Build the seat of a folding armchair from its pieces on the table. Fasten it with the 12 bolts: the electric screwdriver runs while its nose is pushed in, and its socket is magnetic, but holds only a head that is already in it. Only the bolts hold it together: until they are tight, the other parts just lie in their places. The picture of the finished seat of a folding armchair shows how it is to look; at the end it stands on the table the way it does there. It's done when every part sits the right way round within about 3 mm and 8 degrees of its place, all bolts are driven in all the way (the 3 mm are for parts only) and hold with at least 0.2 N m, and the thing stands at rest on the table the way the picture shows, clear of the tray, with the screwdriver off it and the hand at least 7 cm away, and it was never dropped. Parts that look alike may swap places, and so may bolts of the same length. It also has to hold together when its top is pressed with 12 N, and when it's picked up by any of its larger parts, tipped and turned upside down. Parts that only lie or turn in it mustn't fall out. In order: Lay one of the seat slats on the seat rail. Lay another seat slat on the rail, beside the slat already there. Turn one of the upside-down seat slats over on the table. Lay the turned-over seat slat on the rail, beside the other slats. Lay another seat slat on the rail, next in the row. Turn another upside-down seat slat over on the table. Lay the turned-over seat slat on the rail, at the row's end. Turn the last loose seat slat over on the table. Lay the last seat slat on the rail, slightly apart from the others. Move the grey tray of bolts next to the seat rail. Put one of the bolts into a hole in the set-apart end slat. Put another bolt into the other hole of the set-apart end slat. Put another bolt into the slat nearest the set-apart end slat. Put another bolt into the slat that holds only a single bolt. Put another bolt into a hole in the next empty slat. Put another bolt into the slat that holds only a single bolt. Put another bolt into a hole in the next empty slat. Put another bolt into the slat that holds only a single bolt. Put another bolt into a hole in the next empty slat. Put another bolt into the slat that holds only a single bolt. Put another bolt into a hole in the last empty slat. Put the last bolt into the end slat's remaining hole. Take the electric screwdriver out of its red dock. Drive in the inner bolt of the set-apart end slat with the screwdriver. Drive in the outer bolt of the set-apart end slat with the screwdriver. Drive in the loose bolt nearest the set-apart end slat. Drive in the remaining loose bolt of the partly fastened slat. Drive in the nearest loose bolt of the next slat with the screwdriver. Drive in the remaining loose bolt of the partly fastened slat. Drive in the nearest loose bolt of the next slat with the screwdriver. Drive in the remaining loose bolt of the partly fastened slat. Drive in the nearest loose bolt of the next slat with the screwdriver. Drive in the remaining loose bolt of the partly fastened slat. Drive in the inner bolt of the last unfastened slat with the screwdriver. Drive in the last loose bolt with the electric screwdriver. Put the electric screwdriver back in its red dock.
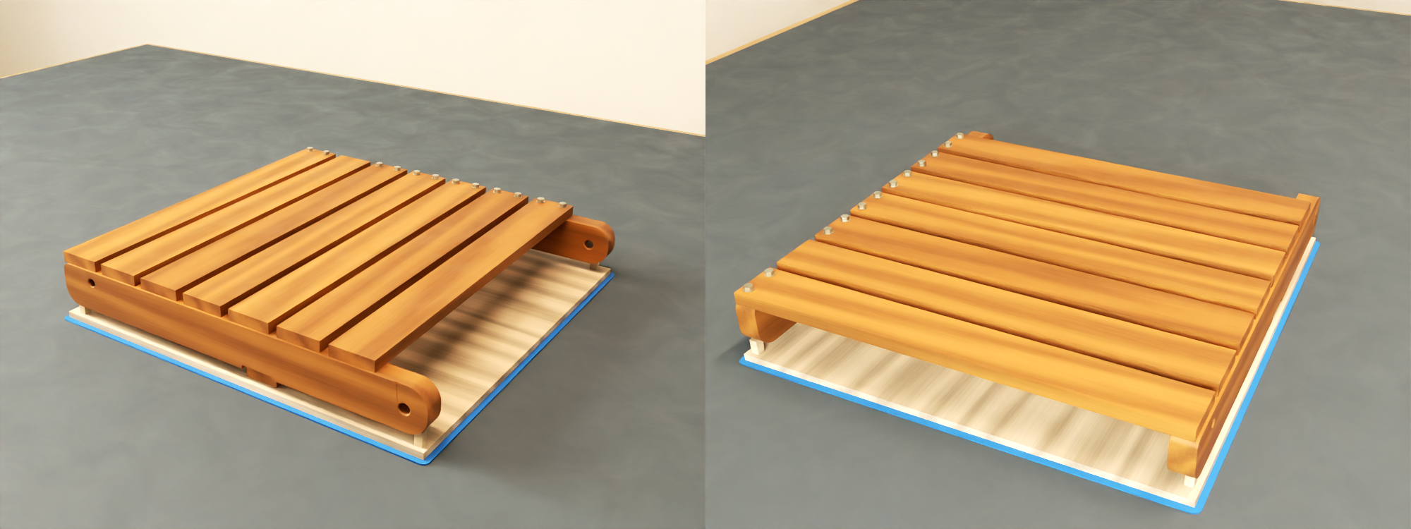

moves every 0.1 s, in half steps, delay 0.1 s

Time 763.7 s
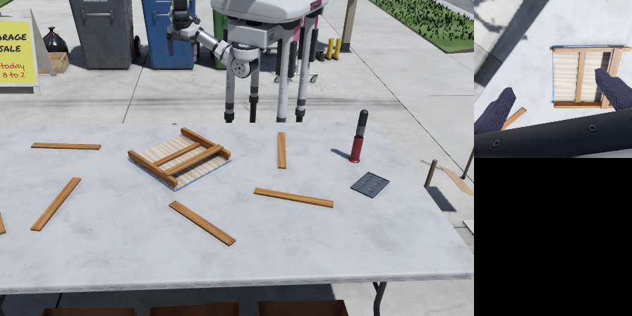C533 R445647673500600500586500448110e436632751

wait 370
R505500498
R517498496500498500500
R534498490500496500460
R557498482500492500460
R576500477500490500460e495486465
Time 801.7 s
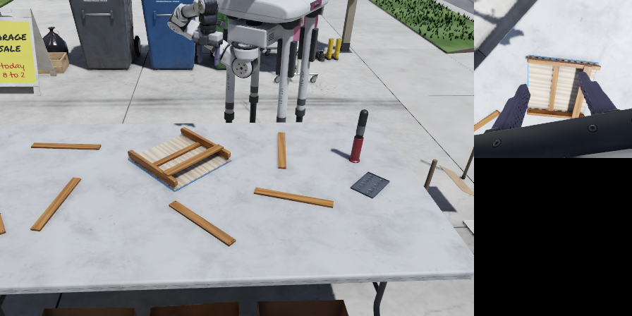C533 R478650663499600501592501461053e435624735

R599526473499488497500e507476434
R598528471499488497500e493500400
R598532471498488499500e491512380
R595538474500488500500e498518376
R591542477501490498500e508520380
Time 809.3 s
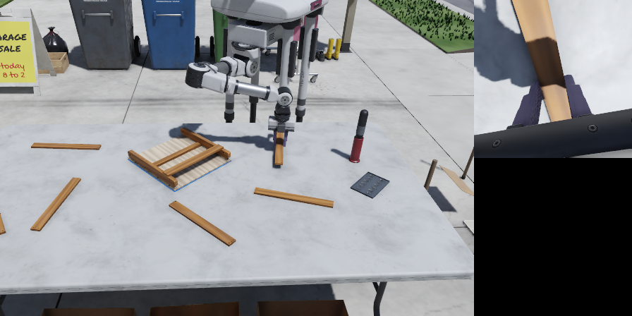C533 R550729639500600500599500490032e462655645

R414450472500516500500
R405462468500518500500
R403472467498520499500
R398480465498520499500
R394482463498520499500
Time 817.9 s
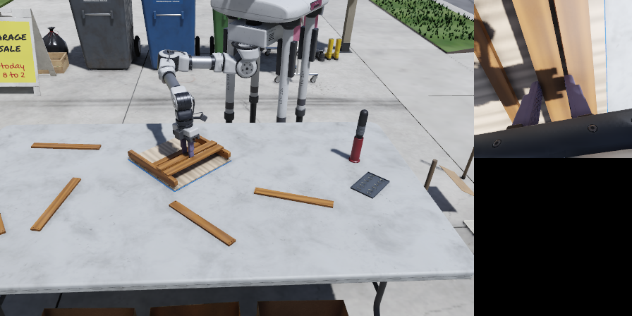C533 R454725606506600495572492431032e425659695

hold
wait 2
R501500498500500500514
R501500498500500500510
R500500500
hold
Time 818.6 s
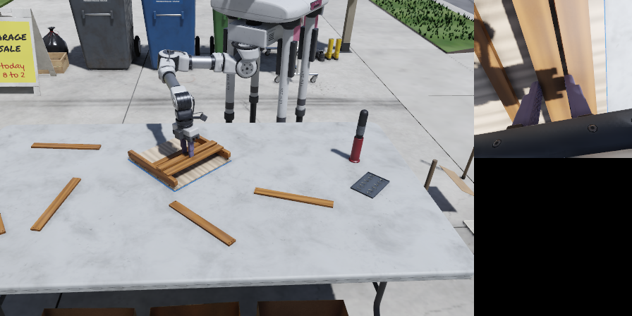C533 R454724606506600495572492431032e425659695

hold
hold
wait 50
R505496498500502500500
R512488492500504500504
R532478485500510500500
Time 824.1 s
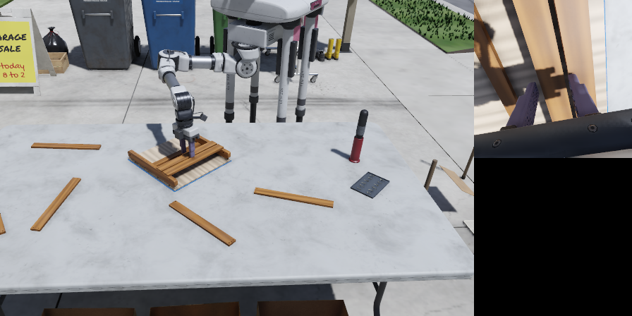C533 R455724605506600495571492430042e426658694

R555470477503516499500
R574470467503520499500
R585478457502524501500
R589488452502528501500
R591494451502528501500
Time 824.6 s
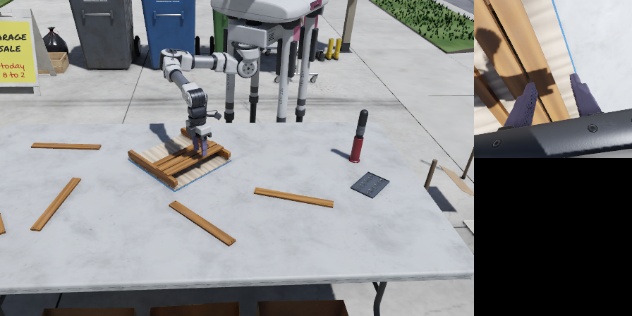C533 R472717597505600496558494419046e432654679

R593496451502528501500
R595496452503528499500
R594498454503528499500
R594500454502526501500
R594500454502526501500
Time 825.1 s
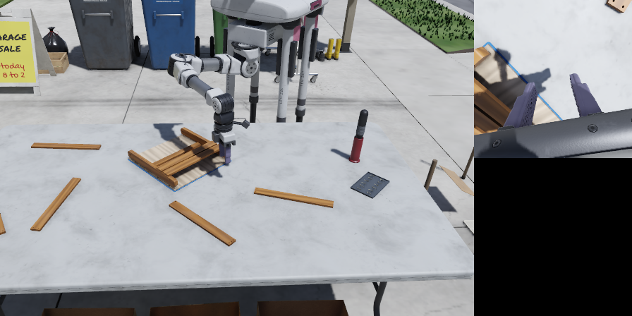C533 R498716584503600497535496406046e447652659

R594502454502528501500
R594504454500528500500
R597508453499528502500
R597512453501528503500
R596514455502526501500
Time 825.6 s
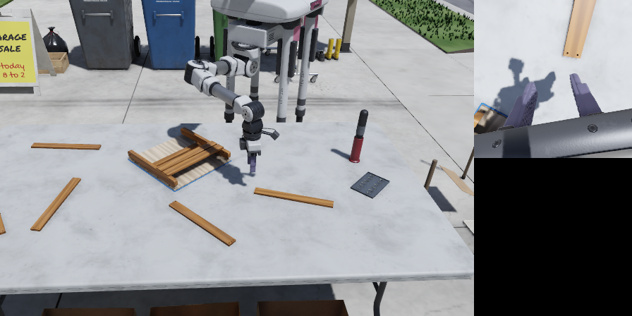C533 R521717573502600498512498401046e464653645

R593518456500526500500
R593522458500526500500
R588530458499526502500
R581538460501524503500
R566544466499520502500
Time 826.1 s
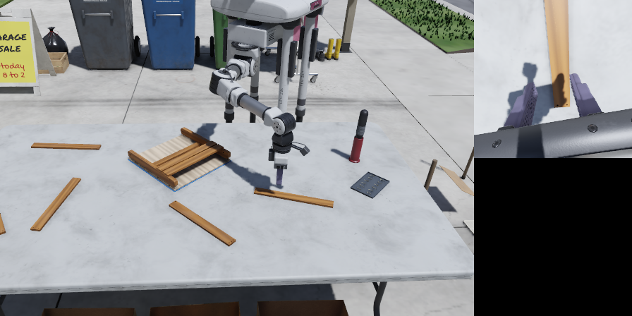C533 R548724560500600500485500401046e496660631

R551546475500514500500
R530536484498508499500
R516526493498504499500
R503512497
R501506498
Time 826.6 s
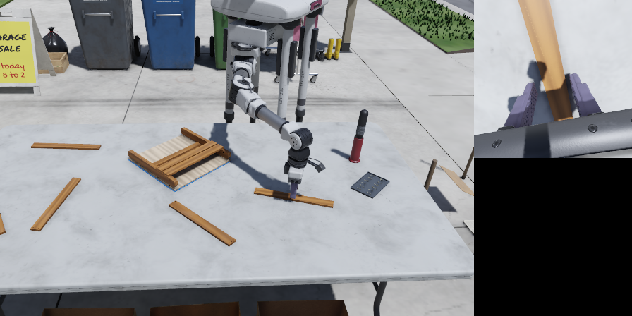C533 R558733555500600500475500403046e507665629

R500502500500500500500
R500500500
hold
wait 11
R500502500
R500506500
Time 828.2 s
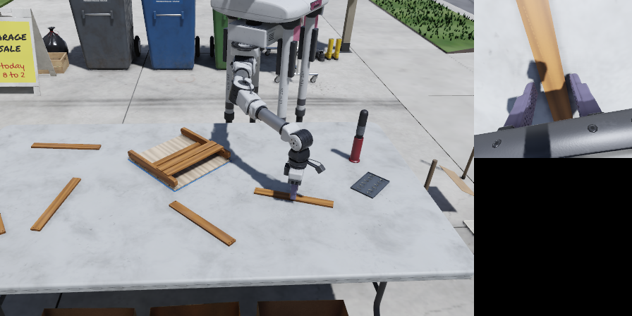C533 R558733555500600500475500403046e507666629

R499512502
R497514503
R497512501
R498508499
hold
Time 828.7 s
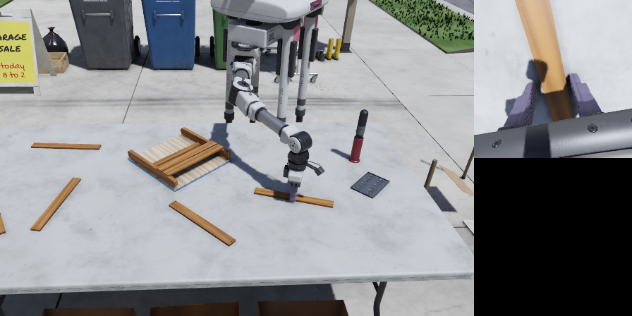C533 R558736555500600500475500403046e507667629

R500502500
R500502500500500500474
hold
hold
hold
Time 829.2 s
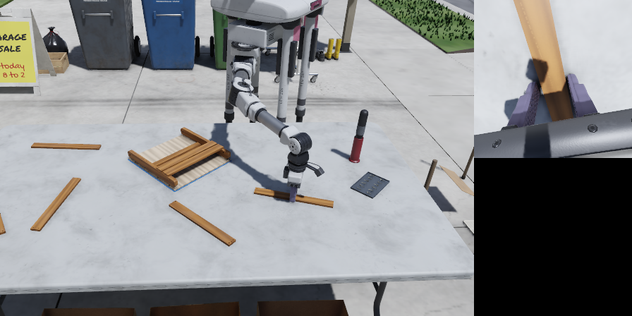C533 R558737555500600500475500403034e507667629

hold
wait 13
R497494501
R493482501500498500500
R482466508500496500500
R466450519500490500500
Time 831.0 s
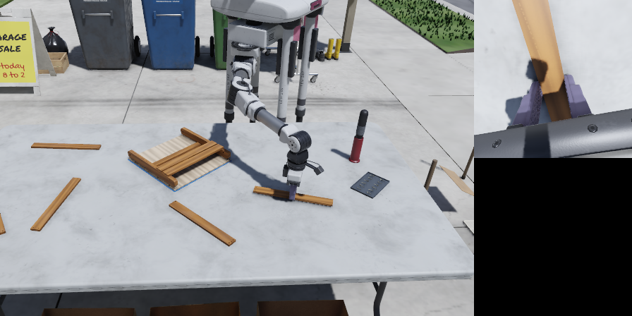C533 R557734556500600500476500403032e506666629

R448444528498486499500
R431448537499482497500
R421456541501478498500
R415462543501476498500
R410468546500476500500
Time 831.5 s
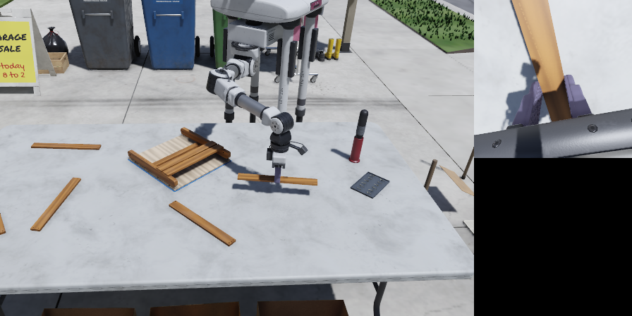C533 R540721564501600498492498400032e485657634

R405478548500474500500
R405484548500474500500
R409484549500474500500
R411484550500474500500
R406490550500474500500
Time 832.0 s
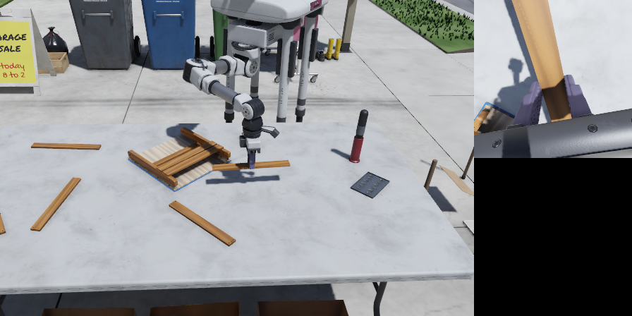C533 R513715579502600497518497402032e456651651

R404494550501476498500
R407496549501476498500
R410498547498474499500
R410500547497474501500
R408502547500474500500
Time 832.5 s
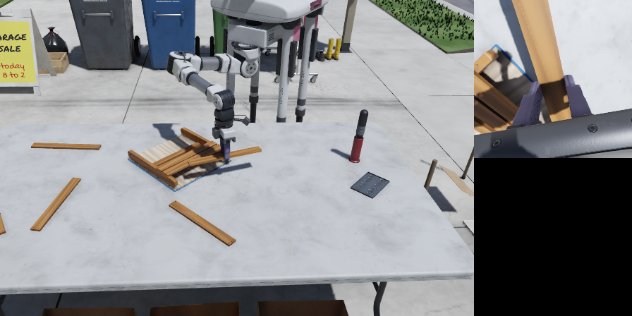C533 R488714592503600496541495409032e438651671

R410502546500474500500
R411506544498474499500
R409510543498476499500
R409514543498476499500
R413516545499476502500
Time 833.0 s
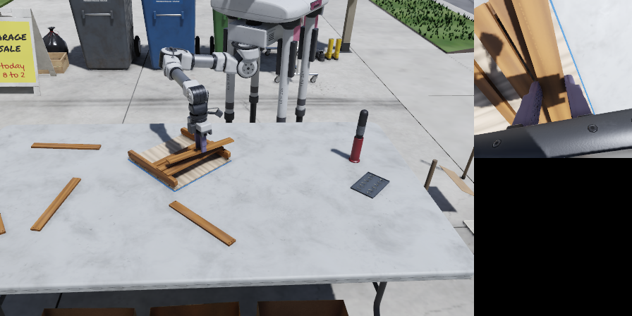C533 R466716603505600496559494420032e429653687

R420518543499478502500
R436524536498482499500
R453526526498488499500
R472522515499494502500
R487514506
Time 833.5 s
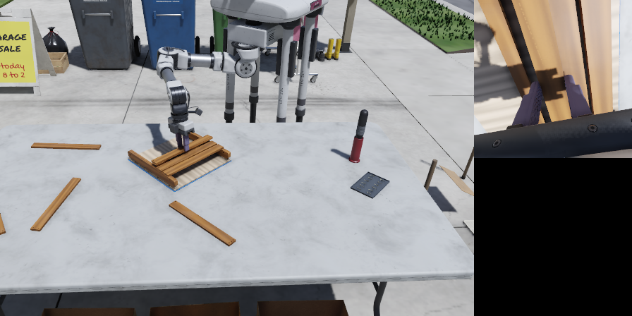C533 R448722612505600495571492430032e424658702

R495506502502498501500
hold
R500500500500500500500
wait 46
R499502502
R499506502
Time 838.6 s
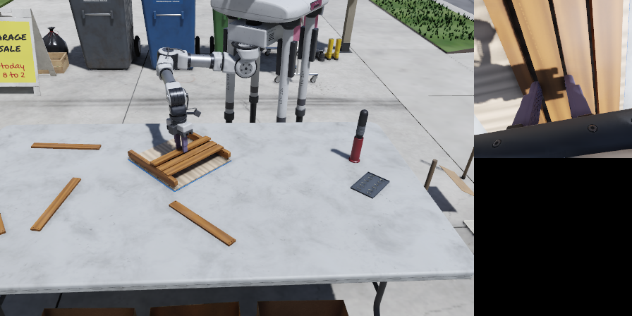C533 R447723612505600495572493431032e423659703

R500506500
R500504500
R500504500
hold
R502502501
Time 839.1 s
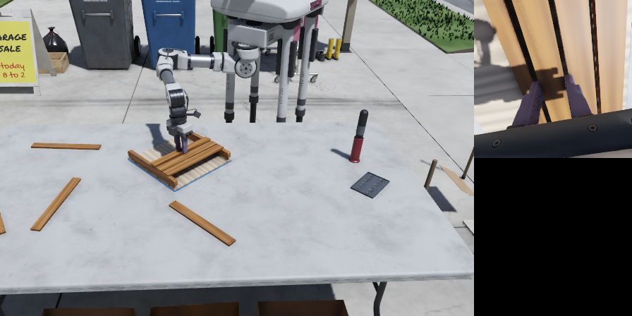C533 R447725612505600495572493431032e423660703

hold
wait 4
R500500500500500500514
R500500500500500500510
hold
hold
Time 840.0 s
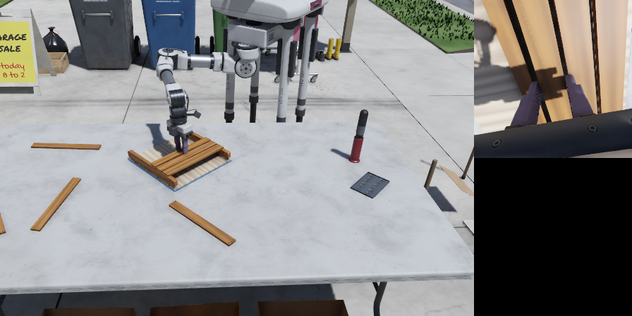C533 R447725613505600495572493431042e423660703

hold
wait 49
R496494500500504500500
R491484501499510502500
R477472504500524504506
R460462508501542507500
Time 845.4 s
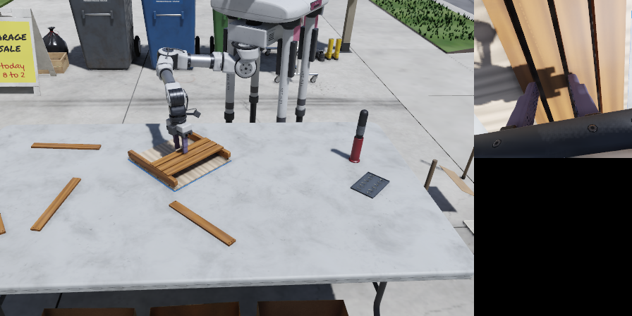C533 R446722613504600495568494427042e423657704

R446458511500560511500
R438464514498572514500
R436472515496578516500
R436478513494580515500
R436482515491580516500
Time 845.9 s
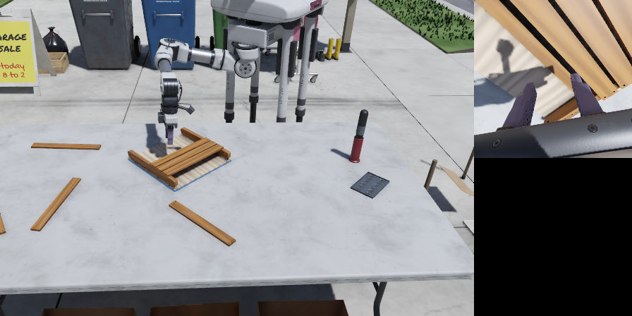C533 R431713616489599495514497401048e425647708

R435484517489578517500
R437488518484578517500
R439490518482578517500
R436492519480578518500
R433496520475576518500e501498518
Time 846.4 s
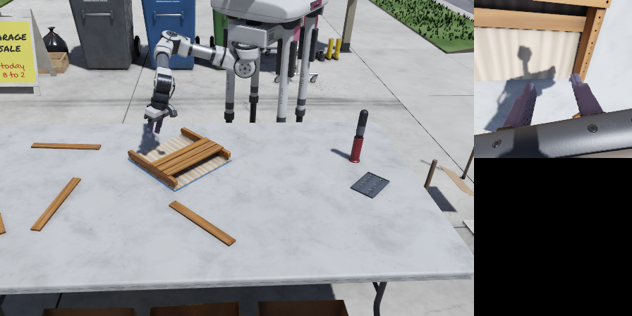C533 R414709620471596497446481418048e426642712

R433500520474574517500
R432500520472574517500
R432498518467574517500
R432500518465572518500
R432504518462570519500
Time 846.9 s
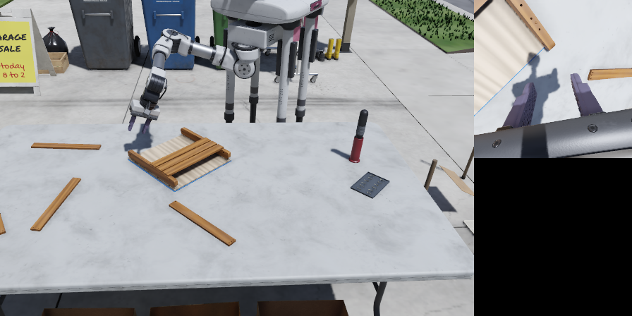C533 R395709626455589498413455479048e426643716

R433508516460570518500
R435510517458568518500
R435510517456566519500
R435512517453564520500
R436516519451562519500
